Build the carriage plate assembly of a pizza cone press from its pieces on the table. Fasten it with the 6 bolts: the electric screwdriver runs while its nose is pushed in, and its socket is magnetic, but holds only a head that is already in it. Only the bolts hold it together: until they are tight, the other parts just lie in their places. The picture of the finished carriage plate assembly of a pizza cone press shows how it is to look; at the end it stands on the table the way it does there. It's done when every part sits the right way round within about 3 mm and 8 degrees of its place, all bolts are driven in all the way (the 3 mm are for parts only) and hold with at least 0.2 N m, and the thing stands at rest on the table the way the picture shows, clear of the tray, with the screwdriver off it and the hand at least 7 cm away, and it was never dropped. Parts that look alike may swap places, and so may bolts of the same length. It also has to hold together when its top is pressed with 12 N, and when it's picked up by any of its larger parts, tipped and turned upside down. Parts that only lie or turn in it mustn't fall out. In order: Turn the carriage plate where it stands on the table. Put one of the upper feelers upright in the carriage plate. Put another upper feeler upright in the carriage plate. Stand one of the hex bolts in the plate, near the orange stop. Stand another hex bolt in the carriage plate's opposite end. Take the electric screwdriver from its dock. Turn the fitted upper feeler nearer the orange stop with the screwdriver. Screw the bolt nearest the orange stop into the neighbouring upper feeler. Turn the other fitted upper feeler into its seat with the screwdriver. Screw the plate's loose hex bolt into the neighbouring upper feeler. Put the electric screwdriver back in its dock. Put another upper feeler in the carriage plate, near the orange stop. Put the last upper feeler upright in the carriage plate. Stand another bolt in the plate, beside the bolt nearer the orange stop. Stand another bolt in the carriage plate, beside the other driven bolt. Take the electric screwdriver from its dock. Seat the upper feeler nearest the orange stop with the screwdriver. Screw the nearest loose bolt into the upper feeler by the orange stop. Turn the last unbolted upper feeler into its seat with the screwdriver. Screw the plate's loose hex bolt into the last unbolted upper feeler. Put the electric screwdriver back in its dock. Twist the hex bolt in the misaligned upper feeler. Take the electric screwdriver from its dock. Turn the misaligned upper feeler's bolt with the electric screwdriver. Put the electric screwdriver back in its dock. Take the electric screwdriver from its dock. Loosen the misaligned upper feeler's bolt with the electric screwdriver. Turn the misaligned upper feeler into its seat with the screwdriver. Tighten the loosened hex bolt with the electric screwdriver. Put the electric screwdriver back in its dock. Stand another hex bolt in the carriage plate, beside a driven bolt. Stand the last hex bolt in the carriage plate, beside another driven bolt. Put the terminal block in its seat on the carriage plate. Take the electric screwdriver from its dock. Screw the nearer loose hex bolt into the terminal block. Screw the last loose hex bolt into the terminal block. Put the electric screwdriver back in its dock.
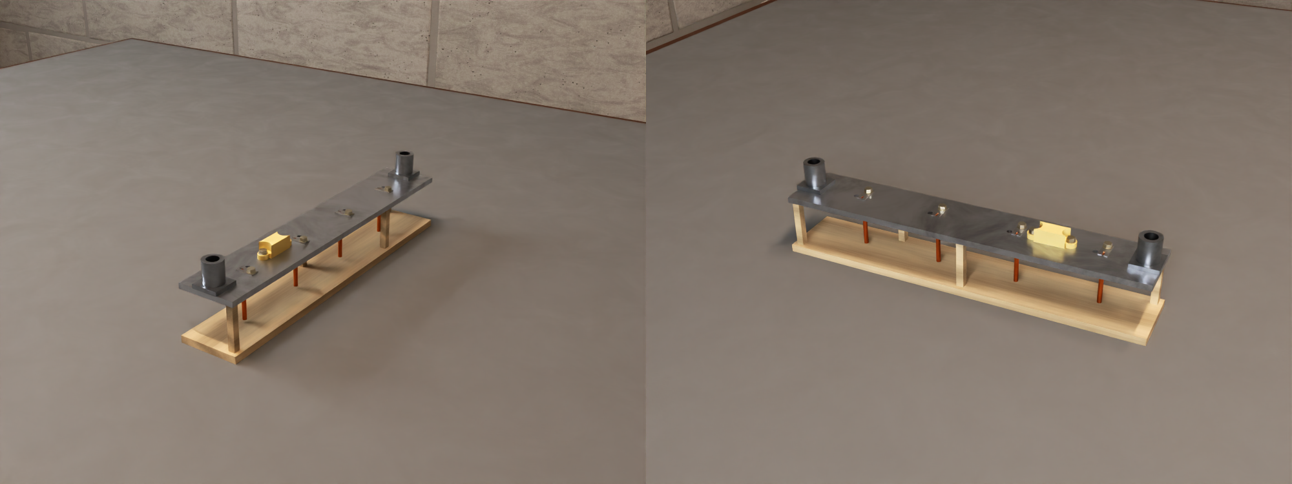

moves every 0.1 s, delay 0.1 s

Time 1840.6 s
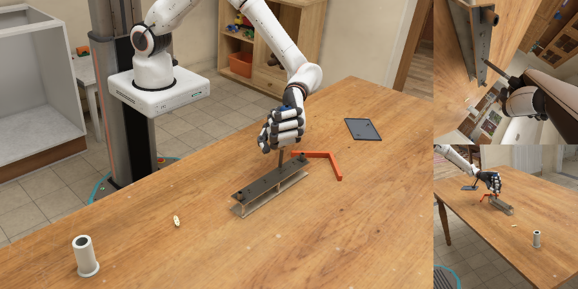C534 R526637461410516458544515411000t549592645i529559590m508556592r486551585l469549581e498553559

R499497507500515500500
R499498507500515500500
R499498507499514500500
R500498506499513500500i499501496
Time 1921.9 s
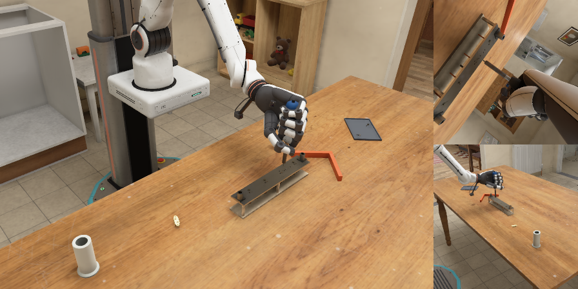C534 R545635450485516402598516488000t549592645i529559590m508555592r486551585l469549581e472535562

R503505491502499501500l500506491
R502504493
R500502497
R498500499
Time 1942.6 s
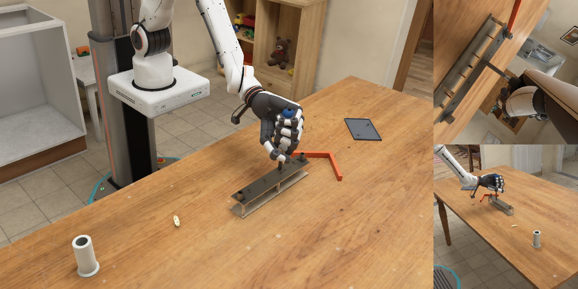C534 R542640448485518403598517488000t549592645i529559590m508555592r486551585l469549581e473537559

R500502499i500500494
R499502500
Rl500506490
R498502500
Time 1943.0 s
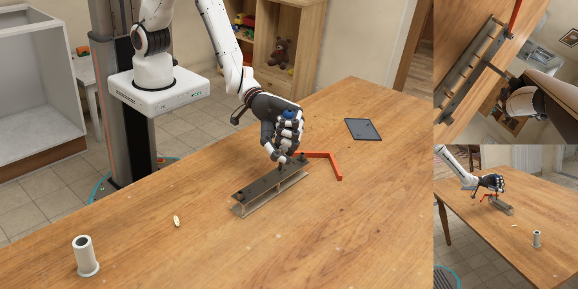C534 R543641447486519403598517490000t549592645i529559590m508555592r486551585l469549581e473537558

hold
hold
R499502501
hold
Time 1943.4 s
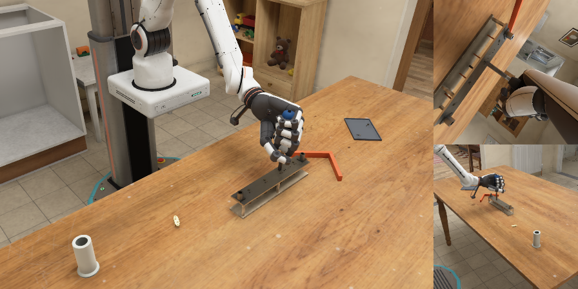C534 R543641447486519403598517490000t549592645i529559590m508555591r486551584l468548580e473537558

hold
hold
R499502500
hold
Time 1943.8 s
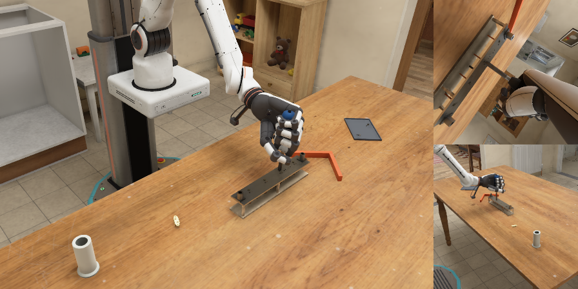C534 R543641447487519403598517490000t549592645i529559590m508555591r486551584l468548580e473537558

Rl500507491
R498502501
Ri499501495r498511496
hold
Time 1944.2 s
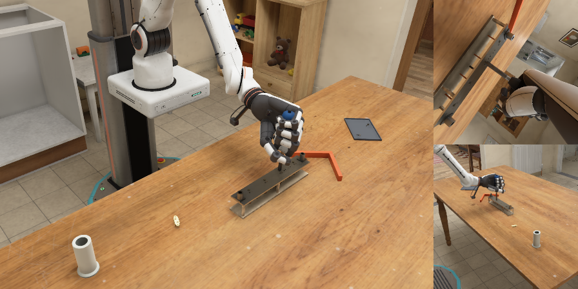C534 R543641447487519403598517490000t549592645i529559590m508555591r486551584l468548580e473537558

R499502500
R499503500
hold
hold
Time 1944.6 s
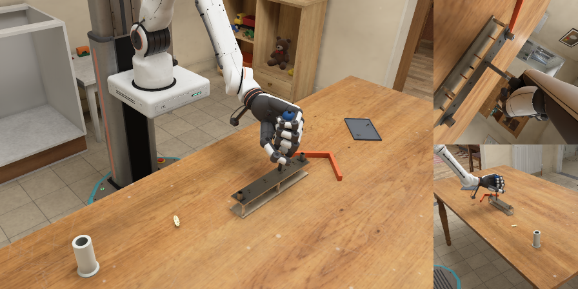C534 R543642447487520403598517490000t549592645i529559590m508555591r486551584l468548581e473537558

Rl501507491
hold
hold
hold
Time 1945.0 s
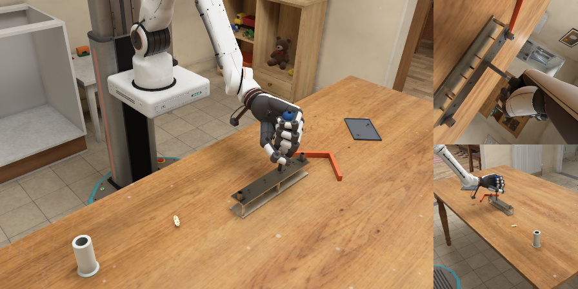C534 R543642447487520403598517490000t549592645i529559590m508555591r486551584l469549581e473537558

R499502501
Rr499511497
hold
hold
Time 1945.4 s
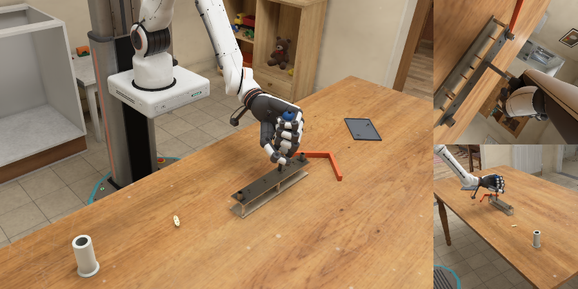C534 R543642447487519403598517490000t549592645i529559590m508555592r486551585l469549581e473537558

R498502501
Rl500506491
R499502500i500500495
hold
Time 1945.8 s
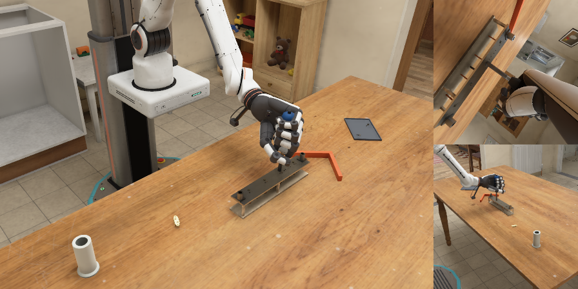C534 R543642447487519403598517490000t549592645i529560590m508555592r486551585l468549581e473537558

R499502501m500511496
hold
hold
hold
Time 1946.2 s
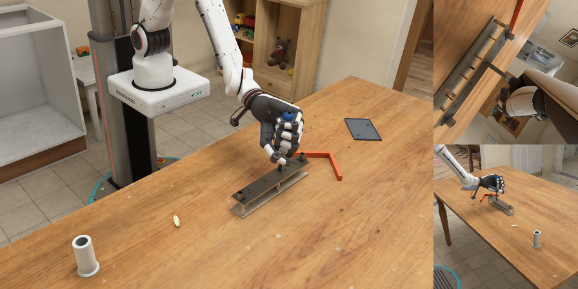C534 R543642447487519403598517490000t549592645i529559590m508555591r487551585l468548581e473538558

hold
hold
Rr498510496
R498502500m499511496
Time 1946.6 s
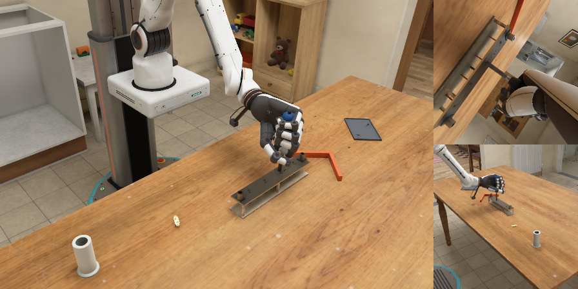C534 R543642447487519403598517491000t549592645i529559590m508555592r486551585l468549581e473538558

hold
hold
hold
R499502501
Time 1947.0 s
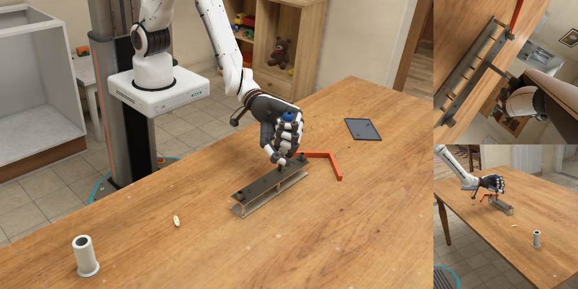C534 R543642447487520403598517490000t549592645i529559590m508555591r486551585l468548581e473538558

hold
hold
hold
hold
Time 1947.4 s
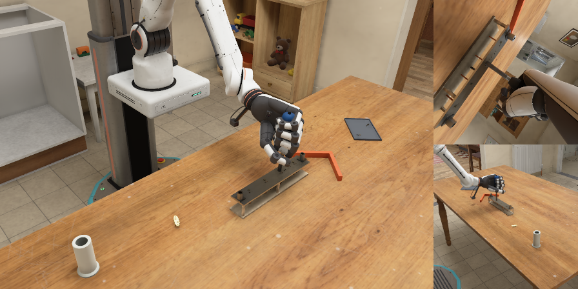C534 R543642447487520403598517490000t549592645i529559590m508555591r486551585l468548581e473538558

Rl501507491
Rm499512497
hold
hold
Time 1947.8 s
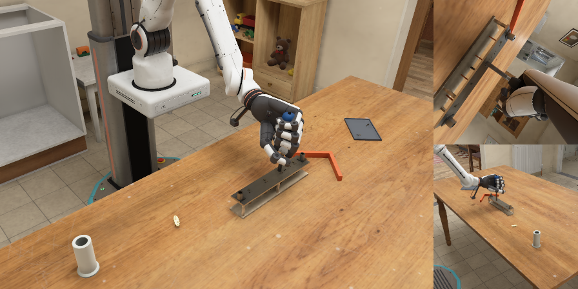C534 R543642447487520403598517490000t549592645i529559590m508555592r486551585l469549581e473538558

hold
hold
Ri499501494
hold
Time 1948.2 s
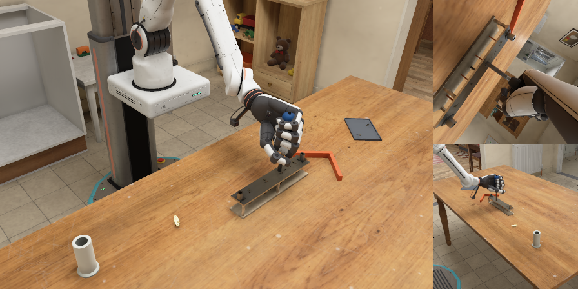C534 R543642447487520403598517490000t549592645i529559590m507555592r486551585l469549581e473538558

Rr499510496
hold
R499501501l500506491
R499499502499500501500i500501494m500512497
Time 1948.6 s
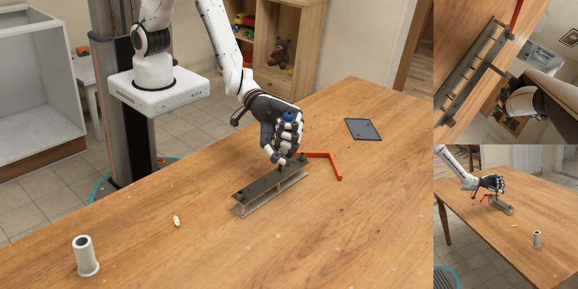C534 R543642447487520403598517490000t549592645i529559590m507555592r486551585l469549581e473538558

R500498503
R500497503
R500496503
R499495502
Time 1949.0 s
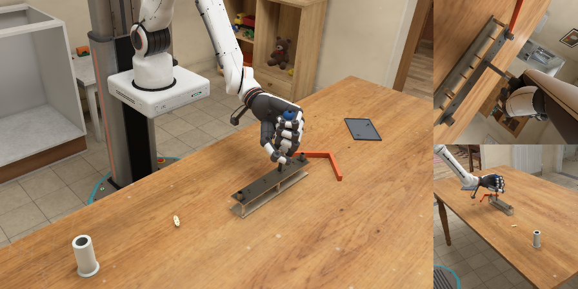C534 R543641447486519403598518490000t549592645i529560590m508555592r487551585l468548581e473537558

R499494501
R500493501
R500493500
hold
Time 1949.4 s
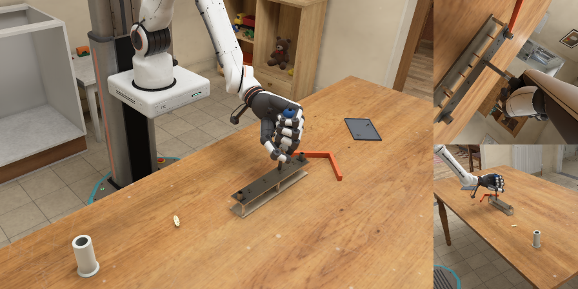C534 R543640448486518403598518490000t549592645i529560590m508555592r487551585l468549581e473537559

R499498500l501507491
hold
Rm499511496r498510496
hold
hold
hold
Rl500506491
hold
hold
hold
hold
hold
Ri500500495
hold
Rm499512497
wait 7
Rr498511496
hold
Ri499501495
hold
hold
hold
hold
hold
hold
Rm500512497
hold
hold
Rr499511496
hold
hold
hold
hold
hold
hold
Ri500500494
hold
hold
hold
hold
Rm499511497r498511497
hold
R499498501
R499495501
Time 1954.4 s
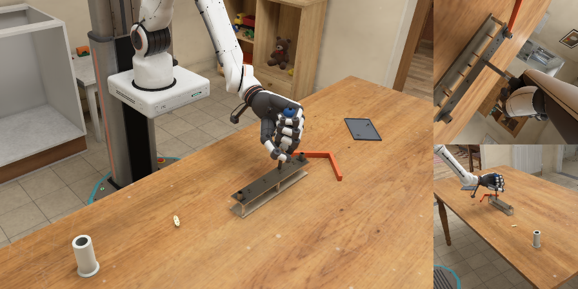C534 R543639447486518403598518490000t549592645i529559590m508555592r486551585l469549581e472536559

R498491500
R490485495501502499500
R480481490502504499500
R469484483502505500500
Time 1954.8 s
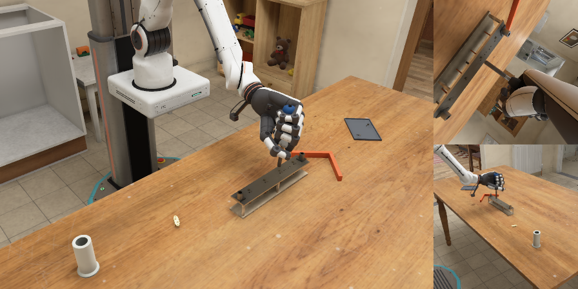C534 R541636447485518403598518489000t549592645i529559590m508555592r486551585l469549581e470535561

R462491478502507500500l501507490
R459496475502508500500
R457496475501508500500r498510496
R454496476501508500500
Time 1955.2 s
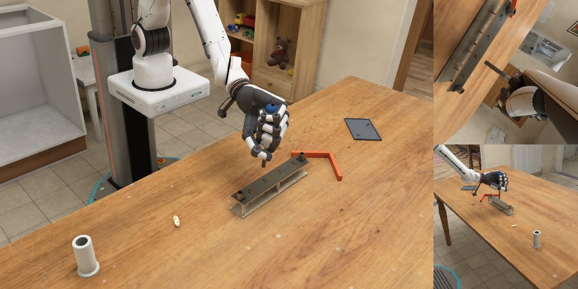C534 R528632439478520405596519481000t549592645i529559590m508555592r486551585l469549581e464533561

R453497478501508500500
R455497477501508500500i499501495
R456497476501509500500
R456496475501509500500m499511496
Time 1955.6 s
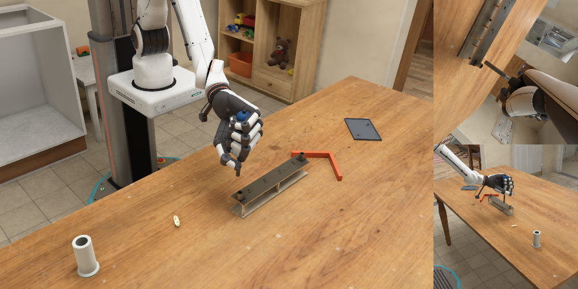C534 R505631427466520408593519469000t549592645i529559590m508555592r486551585l469549581e459533558

R456496475501508499500l500506491
R456496475501508499500
R457496475500508500500i500501495
R455497477500508500500
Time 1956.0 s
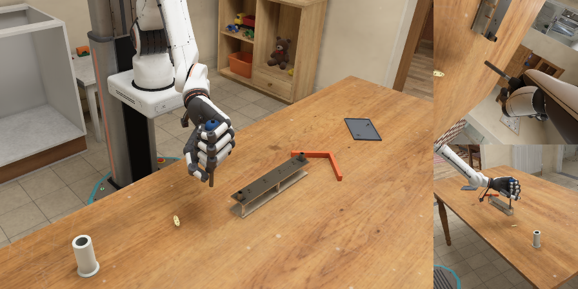C534 R485630415455521413589519458000t549592645i529559590m508555591r486551585l468548581e455534554

R454497479500507499500
R454495477500507499500
R454495475500507500500
R455494476499507500500
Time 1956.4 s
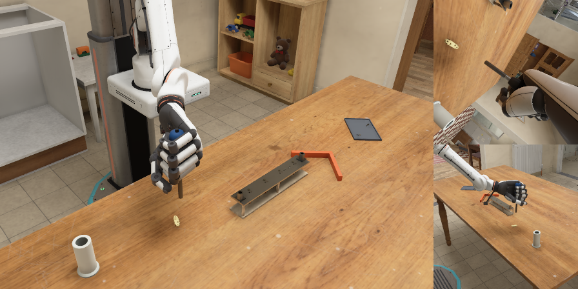C534 R467629406447521418584519450000t549592645i529559590m508555591r486551585l468548581e451536548

R456495479499507499500m499512497
R456495480499507499500
R456495480499506499500
R458495479499506500500
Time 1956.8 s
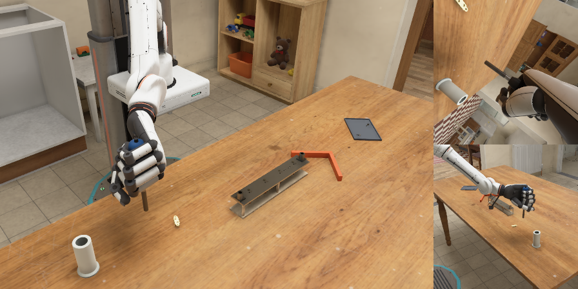C534 R446628395438520424578518441000t549592645i529559590m507555591r486551585l468548581e446540542

R459496478498506500500
R459495479498505499500r499511496
R459495480498505499500
R465495484498504500500
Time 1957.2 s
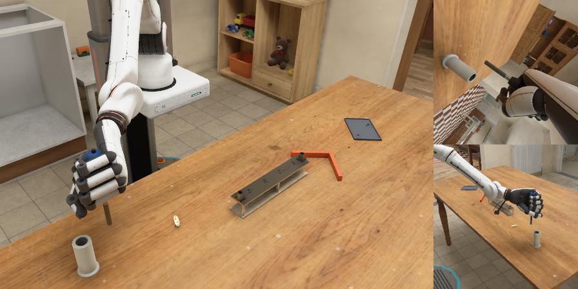C534 R424627384431518430572517433000t549592645i529559590m507555591r486551585l468548581e441545535

R476498489498502500500
R487499495
R497501499m500512497
hold
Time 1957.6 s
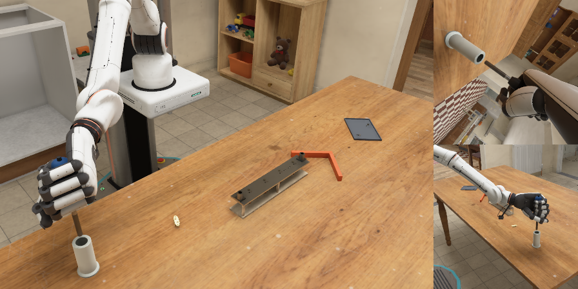C534 R413626378427516433569515429000t549592645i529560590m507555591r487551585l468548581e437549531

R502500501
hold
hold
hold
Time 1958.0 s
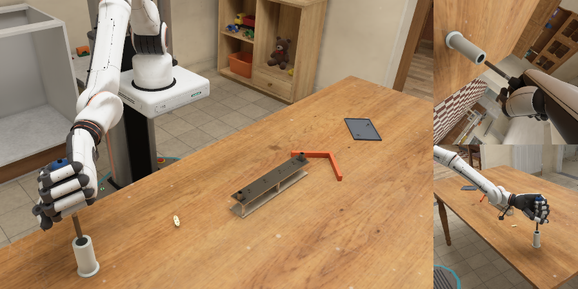C534 R413627378428516433569515429000t549592645i529560590m508555592r487551585l469548581e437549531

hold
R500498502500501499500r498511496
hold
hold
hold
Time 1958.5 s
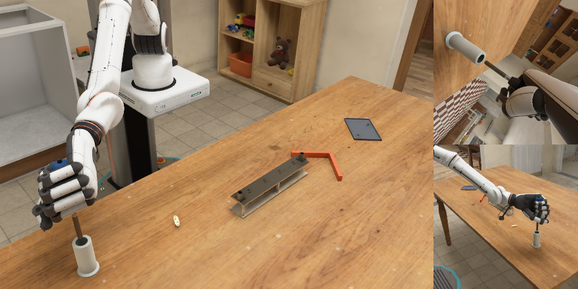C534 R413627378427516433569514429000t549592645i529560590m508555592r486551585l469548581e438550530

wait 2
Rl501507491
hold
R500498502501500499500
R500500502m499511497
R500502501502500499500i500500495
R500507500
R500511500502500499500
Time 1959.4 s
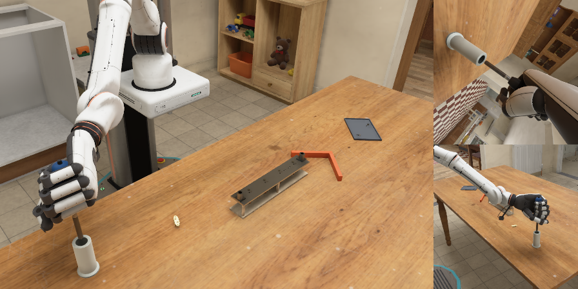C534 R413628378427517434569515429000t549592645i529560590m508555592r486551585l469549581e438550530

R501517501l500506491
R501520502
R501524503
R501523503
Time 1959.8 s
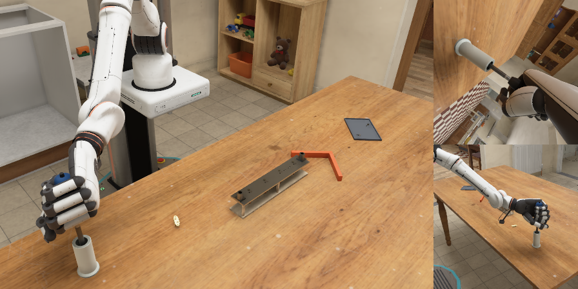C534 R413635377427518434568516429000t549592645i529559590m508555592r486551585l469549581e437553527

R501521502500500500500
R501516501
R500511501
R500505501
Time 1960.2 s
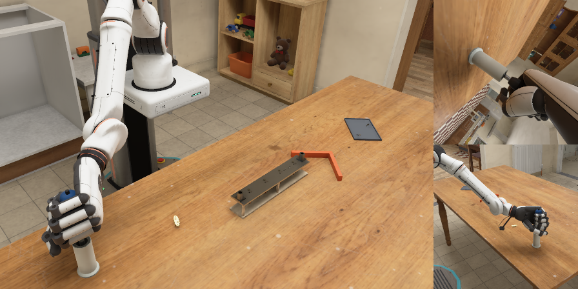C534 R413646378427517434568516429000t549592645i529559590m508555592r486551585l469548581e437558523

hold
hold
R500498502
Ri499501495
hold
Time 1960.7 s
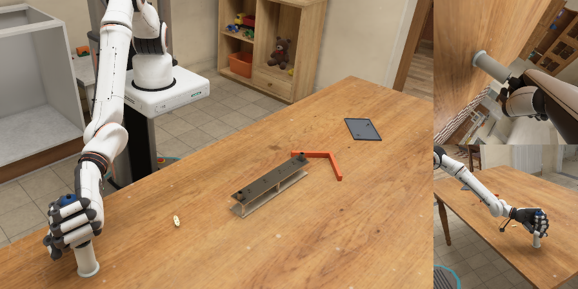C534 R413648378427517434568516429000t549592645i529559590m508555592r486551585l469548581e437559522

R500498501
R500499500
R500500501
R500501501
R500502501
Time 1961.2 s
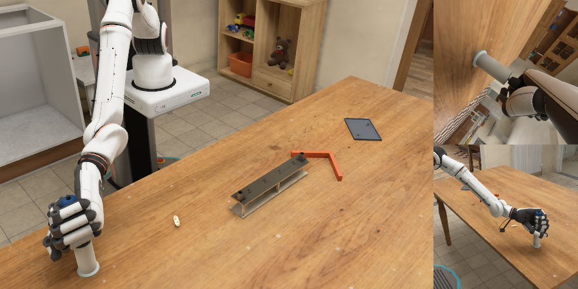C534 R413649377427517434568516429000t549592645i529560590m508555592r486551585l469549581e437559522

R500503501
R500504501
R499504501501499499500
R500497501500500499500
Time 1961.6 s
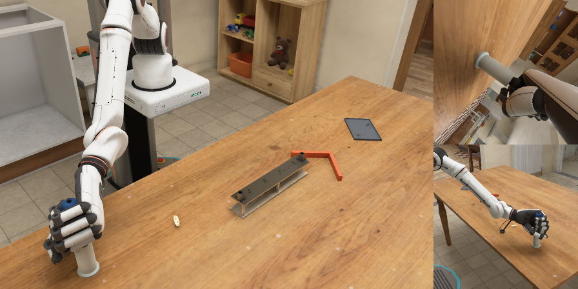C534 R413651377427518434569516429000t549592645i529560590m508555592r486551585l468549581e437560521

R500495501500501500500
hold
hold
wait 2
R500498502500500500500i500500501m500502499r500502499l501502499
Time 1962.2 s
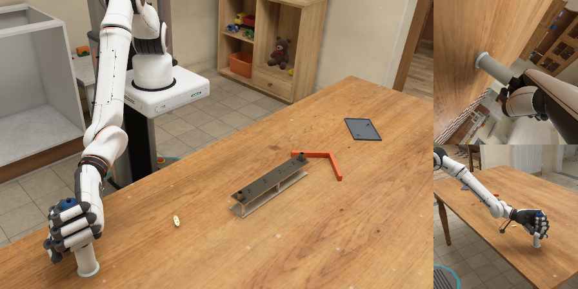C534 R413650377427518434568517429000t549592645i529560590m508555592r486551585l468549581e437560521

Rt499496505i500494511m500501503r500502500
R500498501t499475522i500495546m500499522r500498511l501502501
Rt489439534i501528579m499529567r498509553l502499524
Rt478411524i504576576m498570579r495555583l497524561
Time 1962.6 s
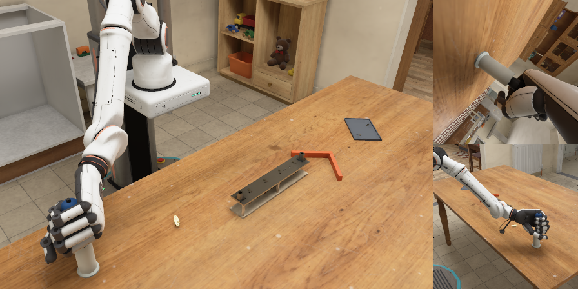C534 R413650377427517434569517429000t549583654i529553606m508554598r487549588l469548584e437560521

Rt480433511i505593539m498584558r496593570l491575566
R500499502t483453496i499556505m499565518r498579532l491591537
Rt491479495i497523495r500540504l493573499
Ri497508497m500514498r500517498l499531490
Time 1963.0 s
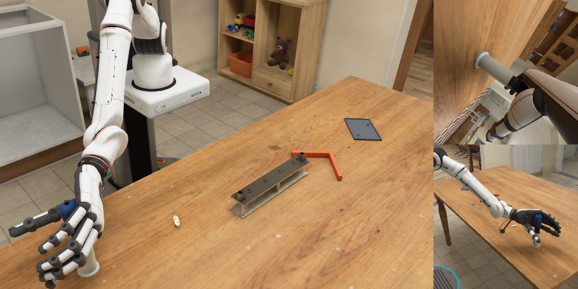C534 R413650377427518434569517429128t525492678i531642679m506640679r482636675l461627654e437560521

Rr500512498l500512494
R501498503l501502499
R503498506l500501500
R507497511
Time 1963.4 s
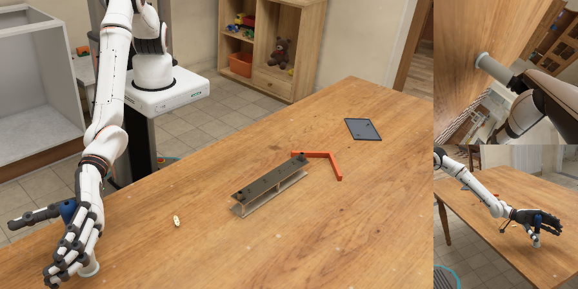C534 R413650378427518434568517429136t522485675i530649676m506649678r482649673l460647646e437560522

R513495517
R517493522l500501499
R519494524
R519495525
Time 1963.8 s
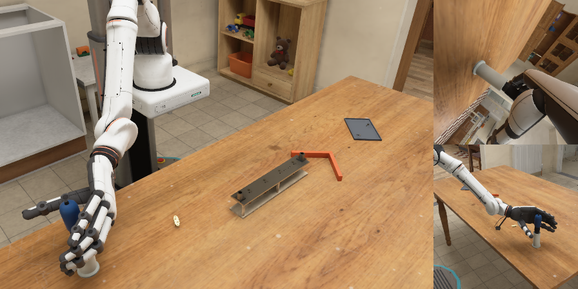C534 R419648385427518434569517429136t522484675i530649676m506649678r482649672l461644648e440555525

R519494526
R518494525
R519495524
R516495520
